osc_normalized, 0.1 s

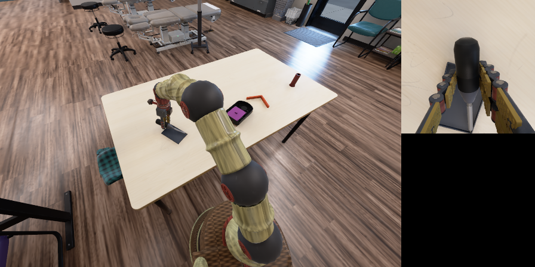R 685 333 58, 6 14 -99, 92 -40 0, 36. Base. Camera 51 186 793, 58 -8 -81, -13 -99 0

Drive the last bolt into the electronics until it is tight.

[-0.003, -0.006, 0.000, 0.000, 0.000, 0.000, 1.00, 0.000, 0.000, 0.000]
